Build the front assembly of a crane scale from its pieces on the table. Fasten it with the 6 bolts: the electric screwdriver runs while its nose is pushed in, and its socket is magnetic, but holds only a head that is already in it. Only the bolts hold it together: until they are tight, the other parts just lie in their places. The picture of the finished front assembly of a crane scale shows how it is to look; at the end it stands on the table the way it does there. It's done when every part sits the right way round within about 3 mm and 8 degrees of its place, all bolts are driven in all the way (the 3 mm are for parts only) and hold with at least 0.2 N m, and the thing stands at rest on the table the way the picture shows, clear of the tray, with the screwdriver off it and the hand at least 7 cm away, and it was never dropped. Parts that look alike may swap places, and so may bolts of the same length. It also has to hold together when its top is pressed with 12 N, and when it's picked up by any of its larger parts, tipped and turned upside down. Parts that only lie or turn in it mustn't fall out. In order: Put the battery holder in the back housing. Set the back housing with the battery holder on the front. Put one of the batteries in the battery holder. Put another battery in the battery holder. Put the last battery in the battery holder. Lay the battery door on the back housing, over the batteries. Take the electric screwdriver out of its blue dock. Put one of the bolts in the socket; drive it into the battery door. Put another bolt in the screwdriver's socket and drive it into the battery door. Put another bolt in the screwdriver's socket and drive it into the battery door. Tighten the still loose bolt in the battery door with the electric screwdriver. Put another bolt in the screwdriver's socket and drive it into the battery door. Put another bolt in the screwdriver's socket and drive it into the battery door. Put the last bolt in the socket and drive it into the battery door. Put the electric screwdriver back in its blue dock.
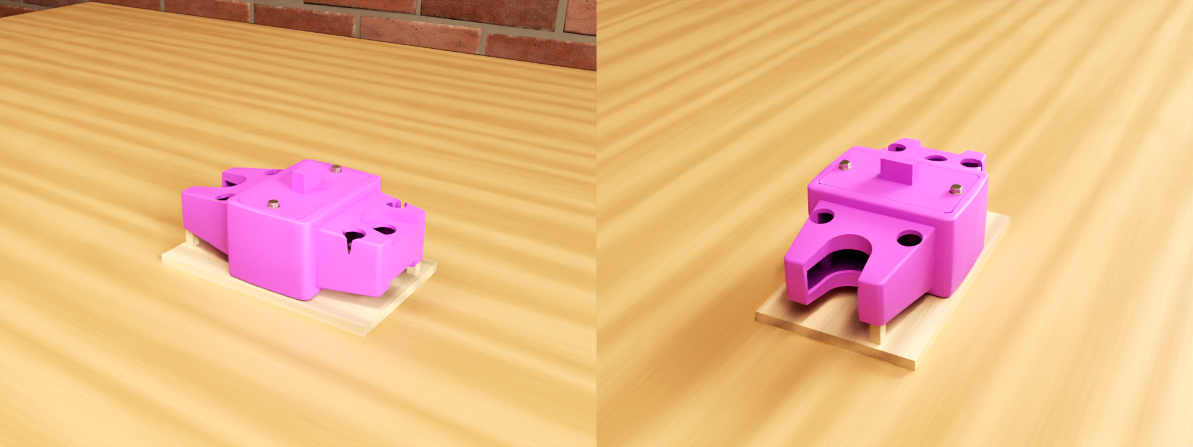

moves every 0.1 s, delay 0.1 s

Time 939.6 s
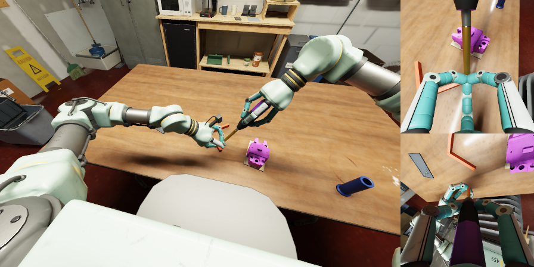C551 R542581332445583492533513406025t500481645i519511645m483510645e622545286 L525613329577564506539461417000t500507633i507495633m494496632e409572325

Rt502522488
Rt502522488i467481475
Rt502522488
Rt502522488
Rt502522488i466481474
Rt502522488
R501495499t502522488
R502493499t502522488i467481475
R503491499t502522488
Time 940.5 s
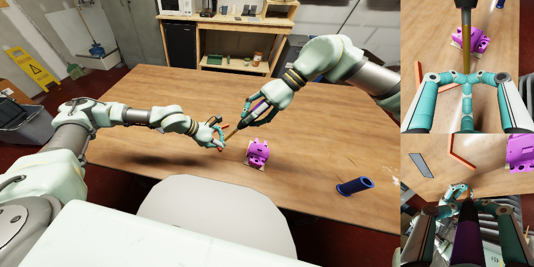C551 R542581332445583492533513406025t500481645i519512645m483510645e622545286 L524613329577564506539461417000t500507633i507495633m494496632e409572325

R503490498t502522488
R502490497t502522488 Lt500496497i495504496
R501491496t502522488 L500499499i494504496m506504496
R500498499t502522488 Lt500495497i493505495
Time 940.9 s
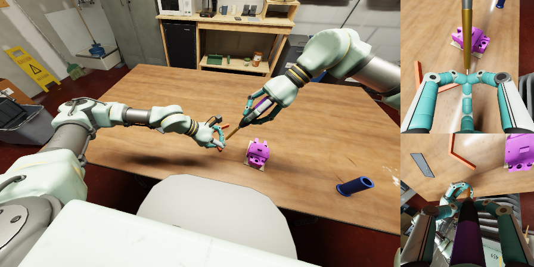C551 R543578331445583492533513406025t500481645i519511645m483510645e622543285 L524613329576564506539461417000t500507633i506496633m494496632e409572325

Rt502522488 Lt500494496i493505494m507504495
Rt502522488 Li492505493m508505494
Rt502522488 Lt500493495i491506493m509505493
Rt502522488 Lt500493495i491506492
Rt502522488 Lt500493495i490506492m510506493
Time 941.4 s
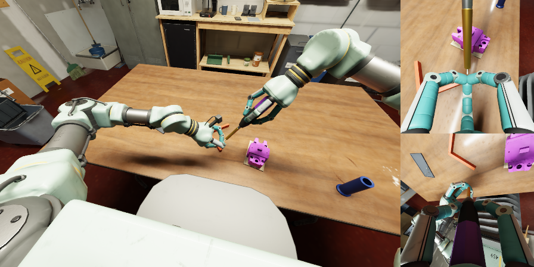C551 R543579332445583492533513406025t500481645i519511645m483510645e622543285 L524613329577564506539461417000t500506632i506497632m494497632e409572325

Rt502522488 Lt500492495m511506492
Rt502522488 Lt500492494i489506491m511506491
Rt502522488 Lt500491494m512507491
Rt502522488 Lt500491493i488507490m513507490
Rt502522488 Lt500490493i487507489m513508489
Rt502522488 Lt500490492i487507488m514508488
Rt502522488 Li486508488m515508488
Rt502522488 Lt500489492i486508487m515509487
Rt502522488 Lt500489491i485508486m516509486
Rt502522488 Lt500488491i484509486
Rt502522488 Lt500488490i484509485m517510485
Rt502522488 Lt500487490i483509484
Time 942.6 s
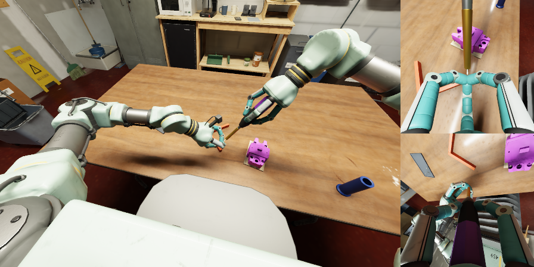C551 R543579332445583492533513406025t500481645i519511645m483510645e622544285 L524613329577564506539461417000t500506632i505497632m494497632e409572325

Rt502522488 Lt500487489i483510483m518511483
Rt502522488 Lt500486489i482510483m519511483
Rt502522488 Li482510482m519511482
Rt502522488 Lt500486488i481511481m520511481
Rt502522488 Lt500485487i481511480m520512480
Rt502522488 Li480511480m521512480
Rt502522488 Lt500484487i480512479m521512479
Rt502522488 Lt500484486i479512478m522513478
Rt502522488 Lt500483486
Rt502522488 Li479512477
Rt502522488
Rt502522488 Lm522513477
Rt502522488
Rt502522488
Rt502522488
Rt502522488
Rt502522488
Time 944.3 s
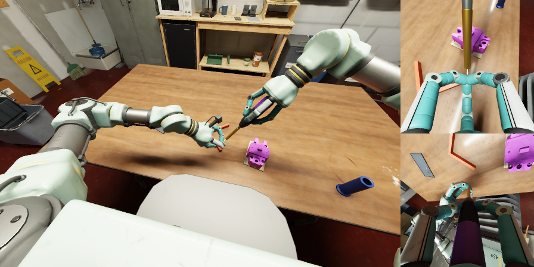C551 R543579332445583492533513406025t500481645i519511645m483510645e622544285 L524613329577564506539461417000t500505632i505497632m494496632e409572325

Rt502522488
Rt502522488
Rt502522488
Rt502522488
Rt502522488
Rt502522488
Rt502522488
Rt502522488
Rt502522488
Rt502522488
Rt502522488
Rt502522488
Rt502522488
Rt502522488m530489480
Rt502522488
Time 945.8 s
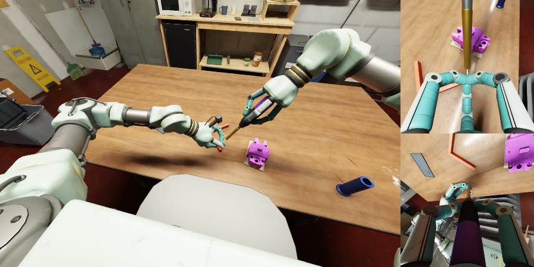C551 R543579332445583492533513406025t500481645i519511645m483510645e622544285 L524613329577564506539461417000t500505632i505497632m494496632e409572325

Rt502522488
Rt502522488m530488480
Rt502522488
Rt502522488
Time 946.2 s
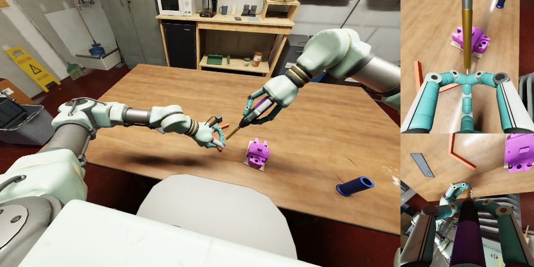C551 R543579332445583492533513406025t500481645i519511645m483510645e622544285 L524613329577564506539461417000t500505632i505497632m494496632e409572325

Rt502522488
Rt502522488
Rt502522488
Rt502522488
Rt502522488
Rt502522488i466481475
Rt502522488
Rt502522488
Rt502522488
Rt502522488
Rt502522488
Rt502522488
Rt502522488
Rt502522488
Rt502522488
Rt502522488
Rt502522488
Rt502522488
Rt502522488
Rt502522488
Rt502522488
Rt502522488
Rt502522488
Rt502522488
Rt502522488
Rt502522488
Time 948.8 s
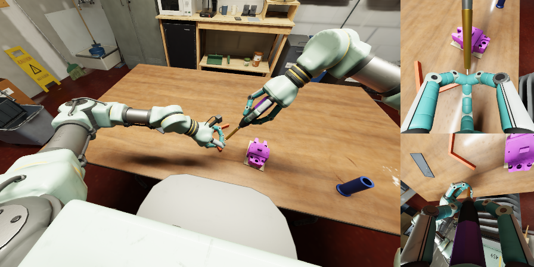C551 R543579332445583492533513406025t500481645i519511645m483510645e622544285 L524613329577564506539461417000t500505632i505497632m494496632e409572325

Rt502522488
Rt502522488
Rt502522488
Rt502522488
Rt502522488
Rt502522488
Rt502522488
Rt502522488
Rt502522488 Lt500484486i479512478m522513478
Rt502522488 Lt500490491i486508486m515509486
Rt502522488 Lt500500497i497502496m504503496
Rt502522488i466482475 Lt500506500i504498500m497498500
Rt502522488 Lt500505501i504497501m496498501
Rt502522488
Rt502522488 Lt500505501i505497501m495497501
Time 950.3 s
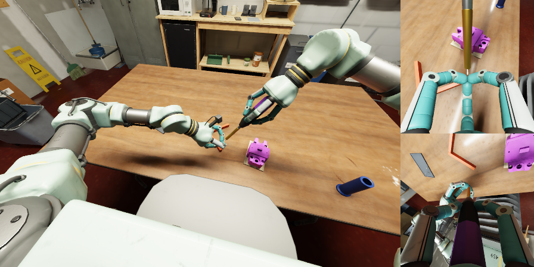C551 R543579332445583492533513406025t500481645i519512645m483510645e622544285 L524613329577564506539461417003t500510632i508495632m492495632e409572325

Rt502522488
Rt502522488
Rt502522488
Rt502522488 L499499498i501499500
R500496499t502522488 L497499499
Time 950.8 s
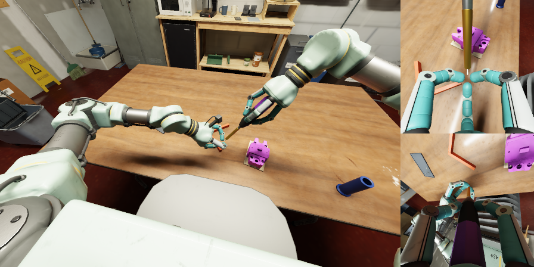C551 R543579332445583492533513406025t500481645i519512645m483510645e622544285 L524613329577564506539461417013t500515633i512493633m487493633e409572325

R501494499t502522488 L494500499
R503492499500500499500t502522488 L492501499499500501500
R507492497501499497500t502522488 L495501501497499502500
R512494492502498493500t502522488 L505497506492496505500
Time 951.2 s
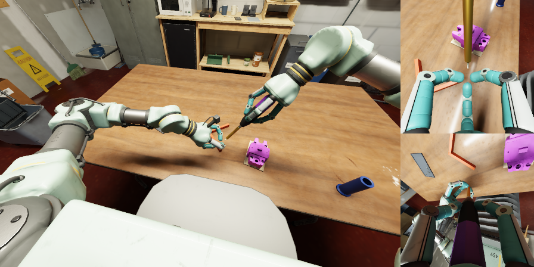C551 R544577332446584492533513406025t500481645i519512645m483510645e622543285 L522614329576565505539461417013t500515633i513492633m487493633e408572324

R518497487503496489500t502522488 L518494512487493508500
R525500480504493483500t502522488 L535491518481490513500
R531503476505491479500t502522488 L547492522477487516500
R534504473505490477500t502522488 L555493525475485519500
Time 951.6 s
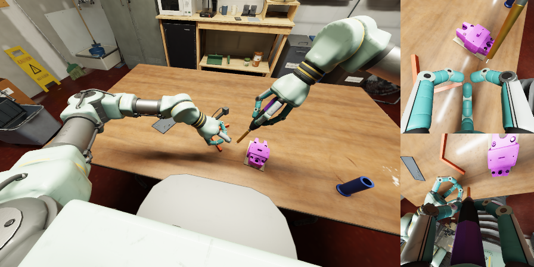C551 R552577327460592493540511409025t500481645i519512645m483510645e624537282 L530612335568574499552452430013t500515633i513492633m487493633e417568330

R532506474505491477500t502522488 L556497526476484520500
R526508478504492480500t502522488 L553501524478484520500
R519511483502493484500t502522488 L548504520481484519500
R511514489501495490500t502522488 L542506514486486515500
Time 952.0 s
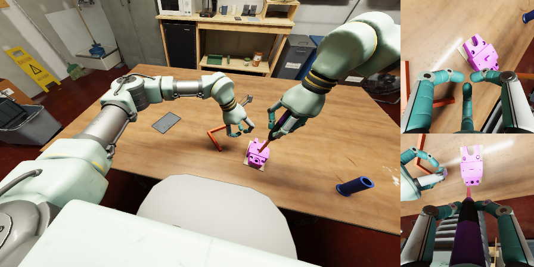C551 R560582318487599496553504415025t500481645i519512645m483510645e622531277 L546614344548586486576450459013t500515633i513492633m487493633e444561336

R505515494500498494500t502522488i466481474 L535507509490490512500
R501512497t502522488 L524507503495494507500
R499507498500500499500t502522488 L514504500
Rt502522488 L505502499
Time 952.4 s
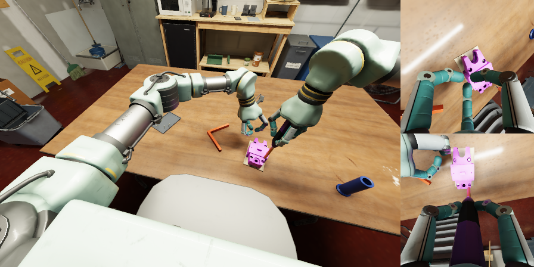C551 R562588316494600496555500417025t500481645i519512645m483510645e622531277 L558617346538590479587458474013t500515633i513492633m487493633e468558333

Rt502522488
Rt502522488
Rt502522488
Rt502522488
Rt502522488
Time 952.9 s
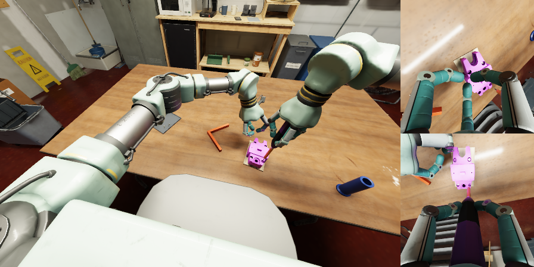C551 R562589316494600496556500417025t500481645i519512645m483510645e622531277 L559618347538590480587458474013t500515633i513492633m487493633e471559333

Rt502522488
Rt502522488
Rt502522488 Li500500499m500500499
Rt502522488 Lt500496503i501500494m499499494
Rt502522488 Lt500490509i501499487m500500487
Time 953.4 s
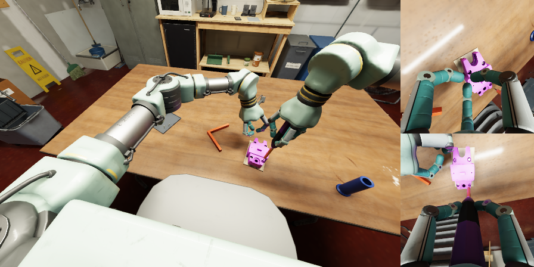C551 R562589316494600496555500417025t500481645i519512645m483510645e622531277 L559618347538590480587458474013t500515633i513492632m487493632e470559333

Rt502522488i467480474 Lt500489513i500500480m497498480
Rt502522488 Lt500488508i502499485m499499482
Rt502522488 Lt500493505i502499488m497498489
Rt502522488 Lt500498502i504498495m497498495
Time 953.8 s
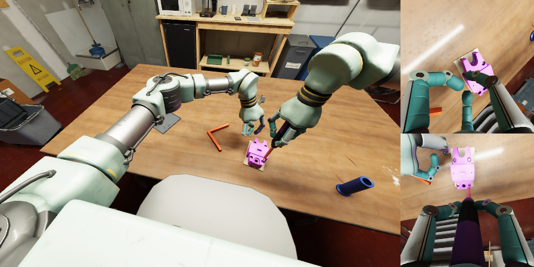C551 R562589316494600496555500417025t500481645i519512645m483510645e622531277 L559618347538590480587458474006t500502645i513492613m486492611e470559333

Rt502522488 Lt500498501i503498497
Rt502522488 Lt500499500i502499499
Rt502522488
Rt502522488
Rt502522488
Rt502522488
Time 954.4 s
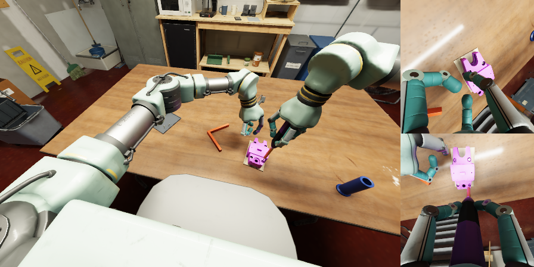C551 R562589316494600496556500417025t500481645i519512645m483510645e622531277 L559618347538590480587458474009t500500647i516491609m484490608e470559333

Rt502522488
Rt502522488
Rt502522488
Rt502522488
Rt502522488
Rt502522488
Rt502522488
Rt502522488
Rt502522488
Rt502522488
Rt502522488
Rt502522488
Rt502522488
Rt502522488
Rt502522488
Rt502522488
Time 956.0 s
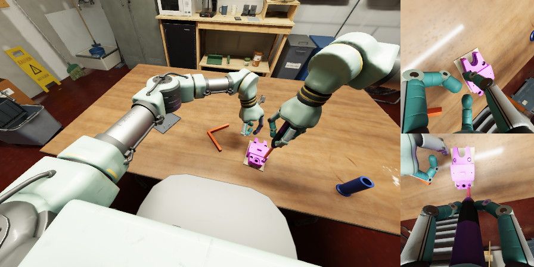C551 R562589316494600496555500417025t500481645i519512645m483510645e622531277 L559618347538590480587458474009t500500647i516491609m484490608e470559333

Rt502522488
Rt502522488
Rt502522488
Rt502522488
Rt502522488
Rt502522488
Rt502522488
Rt502522488
Rt502522488m530489480
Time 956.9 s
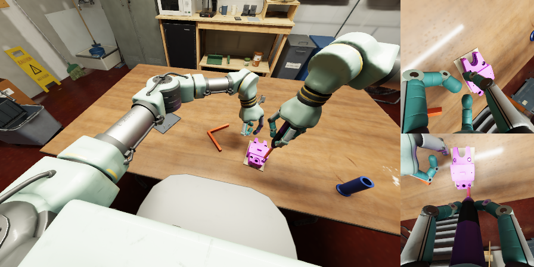C551 R562589316494600496555500417025t500481645i519512645m483510645e622531277 L559618347538590480587458474009t500500647i516491609m484490608e470559333

Rt502522488
Rt502522488
Rt502522488
Rt502522488
Rt502522488
Rt502522488
Rt502522488
Rt502522488
Rt502522488
Rt502522488
Rt502522488
